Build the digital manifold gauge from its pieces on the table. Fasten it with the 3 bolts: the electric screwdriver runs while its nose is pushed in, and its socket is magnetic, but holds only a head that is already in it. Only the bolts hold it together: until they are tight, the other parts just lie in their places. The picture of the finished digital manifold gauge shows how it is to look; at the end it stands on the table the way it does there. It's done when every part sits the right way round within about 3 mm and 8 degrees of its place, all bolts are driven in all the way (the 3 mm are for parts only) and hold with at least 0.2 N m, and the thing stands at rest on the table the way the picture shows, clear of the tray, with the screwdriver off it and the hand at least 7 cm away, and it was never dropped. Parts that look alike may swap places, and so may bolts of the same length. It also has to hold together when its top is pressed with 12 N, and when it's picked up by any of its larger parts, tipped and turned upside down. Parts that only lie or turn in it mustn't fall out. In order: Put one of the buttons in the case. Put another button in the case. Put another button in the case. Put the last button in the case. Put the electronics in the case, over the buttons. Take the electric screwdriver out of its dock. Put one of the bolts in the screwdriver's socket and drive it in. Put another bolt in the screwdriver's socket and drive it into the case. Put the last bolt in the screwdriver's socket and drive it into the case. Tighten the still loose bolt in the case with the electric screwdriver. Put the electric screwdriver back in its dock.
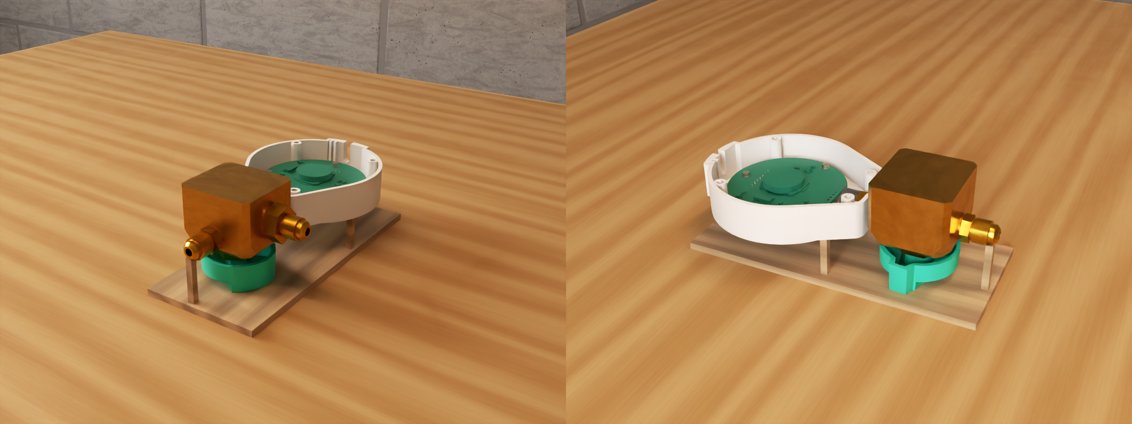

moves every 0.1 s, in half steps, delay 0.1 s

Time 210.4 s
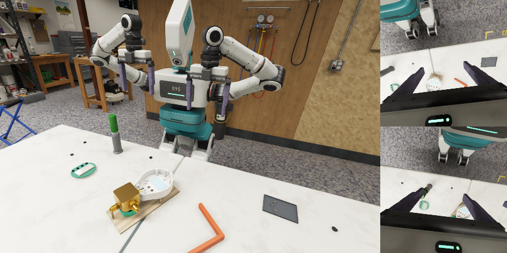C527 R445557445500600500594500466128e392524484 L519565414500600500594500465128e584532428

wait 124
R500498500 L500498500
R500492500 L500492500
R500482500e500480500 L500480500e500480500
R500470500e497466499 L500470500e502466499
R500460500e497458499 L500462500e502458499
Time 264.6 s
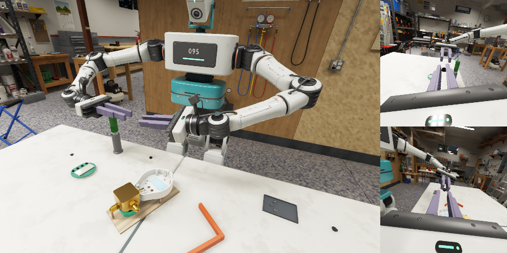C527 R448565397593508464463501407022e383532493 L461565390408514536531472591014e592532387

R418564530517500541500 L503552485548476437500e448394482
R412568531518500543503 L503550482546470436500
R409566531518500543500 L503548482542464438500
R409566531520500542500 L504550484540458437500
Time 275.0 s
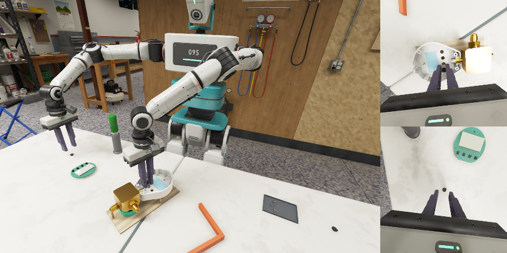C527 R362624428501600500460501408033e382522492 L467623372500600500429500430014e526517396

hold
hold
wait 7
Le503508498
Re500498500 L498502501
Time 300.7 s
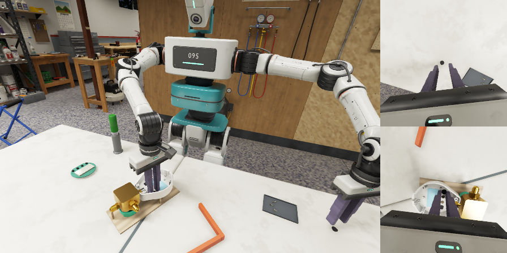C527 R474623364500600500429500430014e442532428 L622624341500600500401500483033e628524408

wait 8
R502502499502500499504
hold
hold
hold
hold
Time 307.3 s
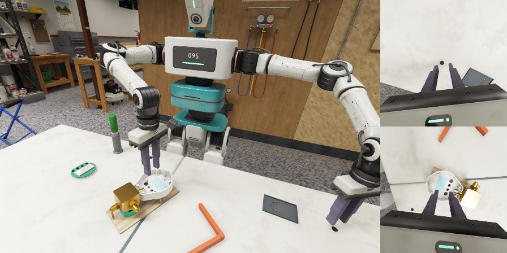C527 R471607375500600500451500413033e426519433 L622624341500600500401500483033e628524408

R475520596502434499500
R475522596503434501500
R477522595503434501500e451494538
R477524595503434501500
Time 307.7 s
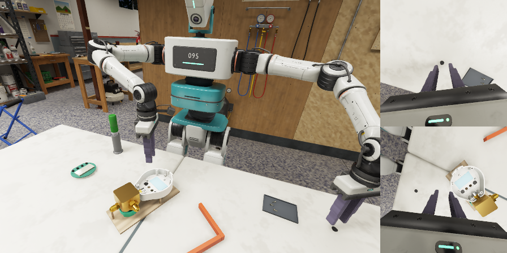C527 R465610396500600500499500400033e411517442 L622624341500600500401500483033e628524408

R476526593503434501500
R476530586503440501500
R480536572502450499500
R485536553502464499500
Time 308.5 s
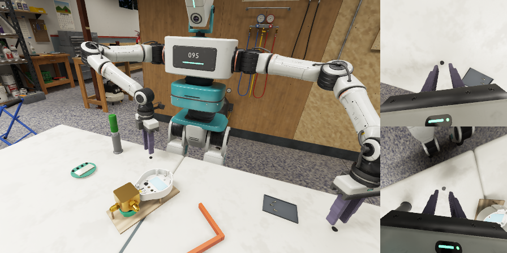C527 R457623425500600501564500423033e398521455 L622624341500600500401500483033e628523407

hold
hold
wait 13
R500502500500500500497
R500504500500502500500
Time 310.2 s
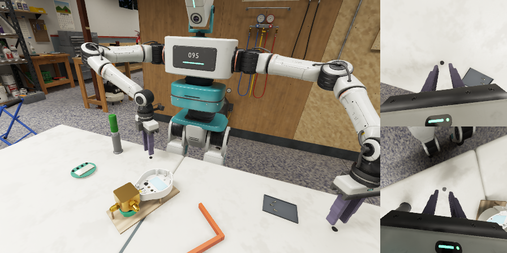C527 R457624425500600501564500423033e398521454 L622624341500600500401500483033e628523407

R502510499500504500500
R503516501500508500500
R504522502500512500500
R505528501500514500500
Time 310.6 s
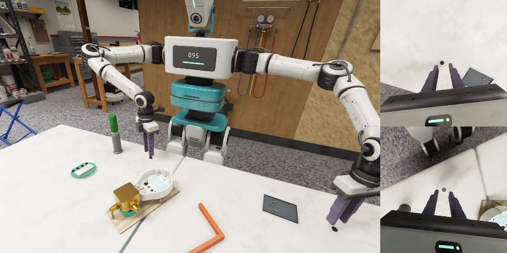C527 R457626425500600501561501421033e399523454 L622624341500600500401500483033e628523407

R505530501500514500500e508516490
R504526502500510500497
R503520501498506501500
R501514502
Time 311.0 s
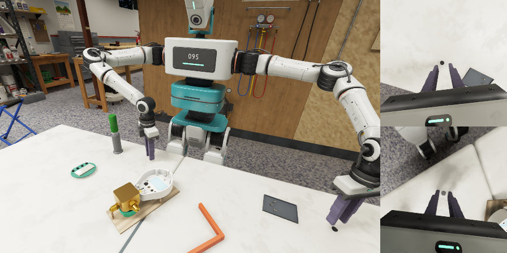C527 R458632425500600501553501415027e400527452 L622624341500600500401500483033e628524408

R501510502
hold
R498508501502500499500
R498508501502500499503
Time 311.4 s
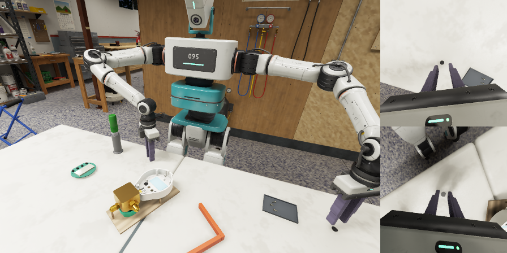C527 R459634425500600500552500415027e400528452 L622624341500600500401500483033e628524408

R498508501502500499503
R498508501500500500503
R498508501500500500503
R499508503502500499497
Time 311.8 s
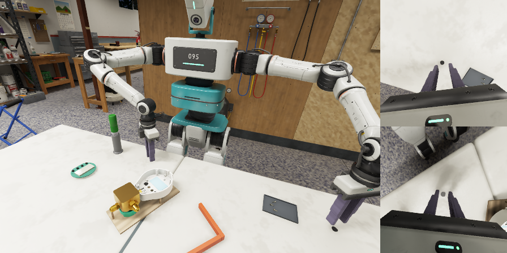C527 R459634425500600500552500414030e400528452 L622624341500600500401500483033e628524408

hold
hold
hold
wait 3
R499508503500500500497
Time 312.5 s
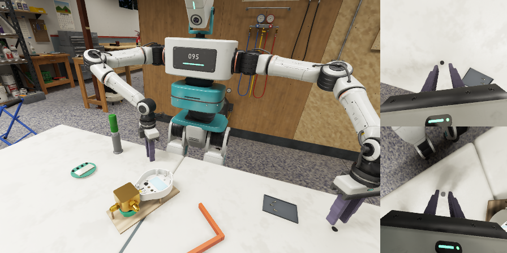C527 R459634425500600500552500414028e400528452 L622624341500600500401500483033e628524408

R498506504
R498500504
R498498504502498499497
hold
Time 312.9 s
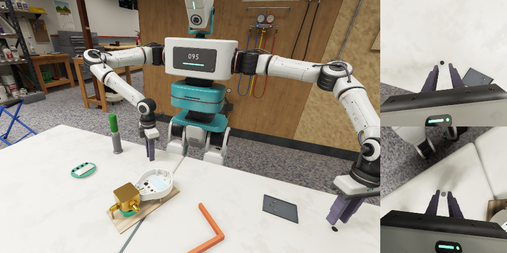C527 R458634425500600500552500414025e400528452 L622624341500600500401500483033e628524408

R500498500500500500497
hold
R500500500500500500497
hold
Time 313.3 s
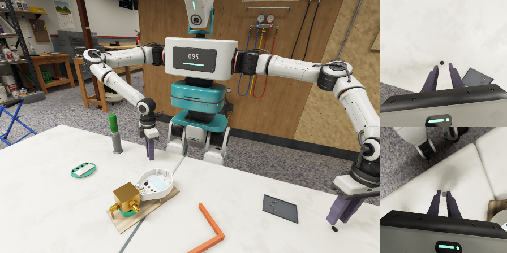C527 R458633426500600501552501415019e400527453 L622624341500600500401500483033e628524408

R500500500500500500497
hold
R500500500500500500497
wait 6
R500500500500500500506
hold
hold
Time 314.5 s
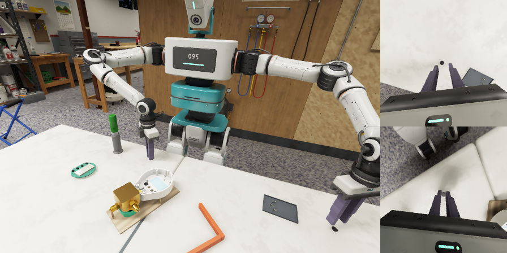C527 R458633426500600501552501415014e400527453 L622624341500600500401500483033e628524408

hold
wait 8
R500498500
R500496500500500500497
hold
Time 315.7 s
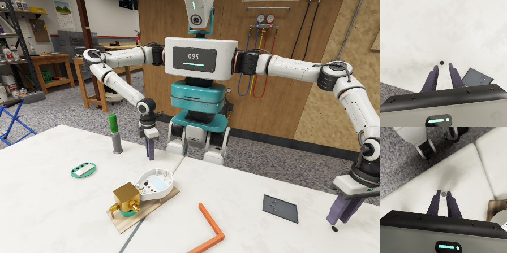C527 R458633426500600501552501415020e400527453 L622624341500600500401500483033e628524408

hold
hold
hold
R500500500500500500497
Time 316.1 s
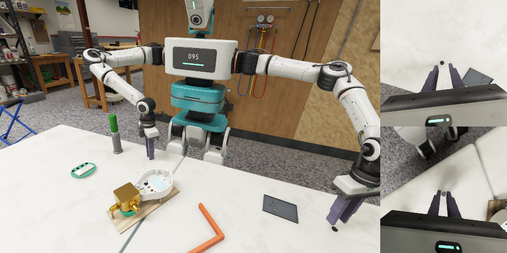C527 R458633426500600501552500415017e400527453 L622624341500600500401500483033e628524408

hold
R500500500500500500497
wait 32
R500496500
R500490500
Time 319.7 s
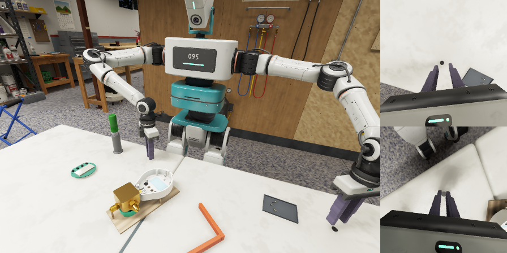C527 R458633426500600501552501415014e400527453 L622624341500600500401500483033e628524408

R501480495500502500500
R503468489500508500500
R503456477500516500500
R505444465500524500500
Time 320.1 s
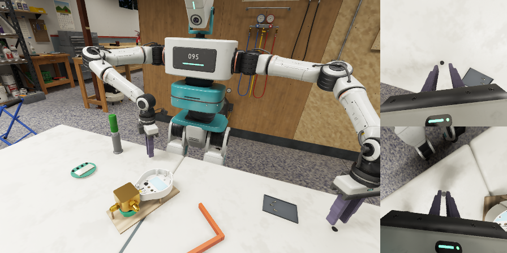C527 R459628425500600501550500413014e399525453 L622624341500600500401500483033e628524408

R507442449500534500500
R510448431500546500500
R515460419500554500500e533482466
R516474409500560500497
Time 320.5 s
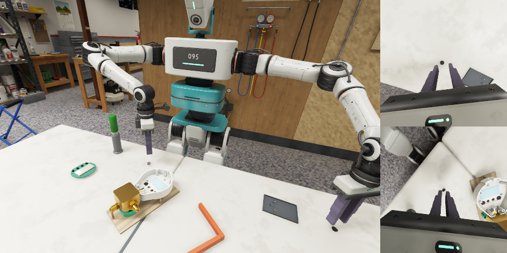C527 R461615411500600501520501402012e402520450 L622624341500600500401500483033e628524408

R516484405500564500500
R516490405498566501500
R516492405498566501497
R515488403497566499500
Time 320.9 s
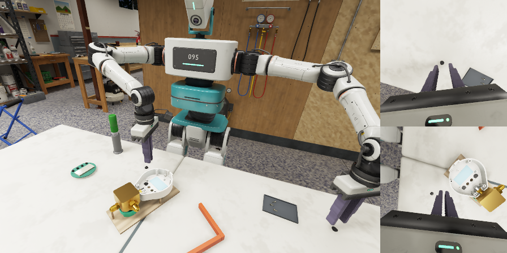C527 R465612391500600502471502404000e412520441 L622624341500600500401500483033e628524408

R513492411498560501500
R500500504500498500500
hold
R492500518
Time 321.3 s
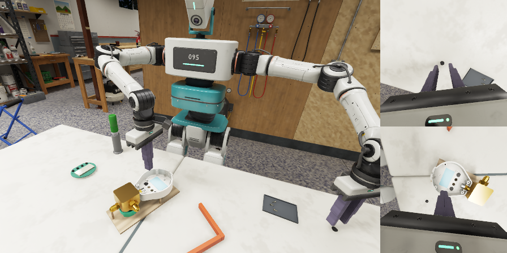C527 R466611383501600503453503412000e421522435 L622625340500600500401500483033e628524408

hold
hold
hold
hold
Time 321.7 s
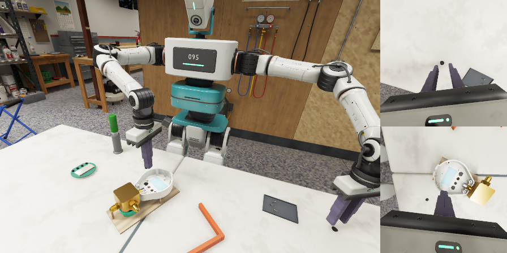C527 R466610383501600502454502411000e419521437 L622625340500600500401500483033e628524408

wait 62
R500500500500500500512
R499502505500504500500
R497506515500510500524
R491510531500522500500
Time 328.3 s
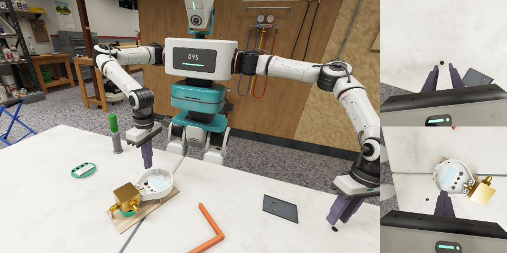C527 R466611383501600502453502412000e418521437 L622624341500600500401500483033e628524408

R484512547500536500525
R478516562500546500500
R474520574500556500500
R474524574500556500500
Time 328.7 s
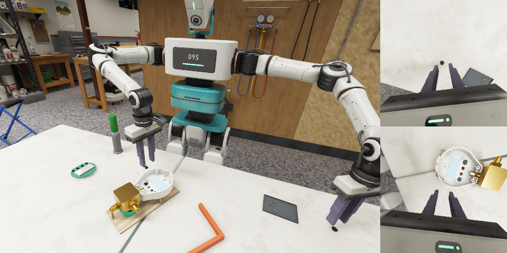C527 R462614393501600501432502426034e411520442 L622624341500600500401500483033e628524408

R476530565500550500500
R480534549501538502500
R487532533501524502500e488508512
R494524517500514500500
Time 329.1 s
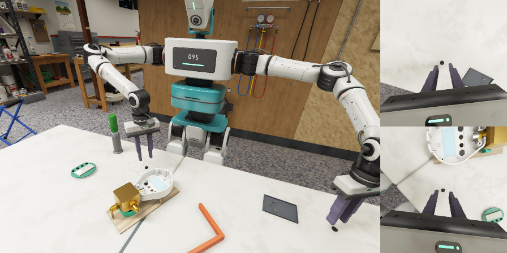C527 R457619406501600500411501454034e403522449 L622624341500600500401500483033e628524408

R500518507
R501512502
hold
hold
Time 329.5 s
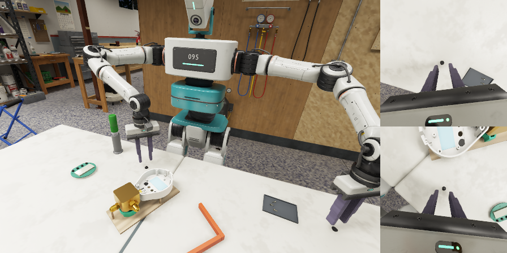C527 R456624410501600500408501462034e402523450 L622624341500600500401500483033e628524408

R500500500
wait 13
R500502500500500500497
R502506499500498500500
R501512497500496500500
R500520496500492500497
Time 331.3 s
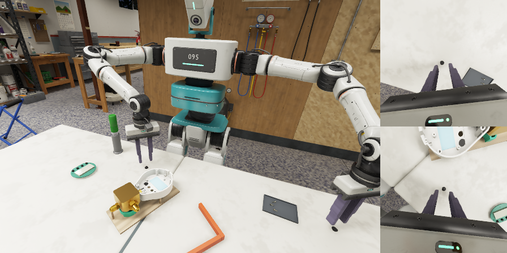C527 R456625410501600500408501462034e402524450 L622624341500600500401500483033e628524408

R501526495500490500500
R503528494500490500497
R504528495500492500500
R502522499
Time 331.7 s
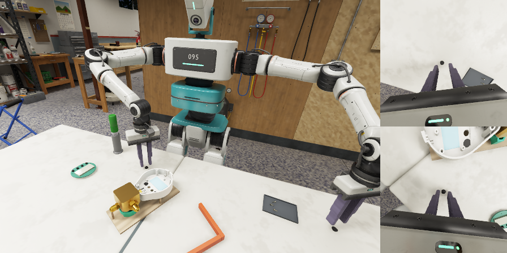C527 R457630408501600501411501455025e404527448 L622624341500600500401500483033e628524408

R500514500500498500500
R500510500
R500506500
hold
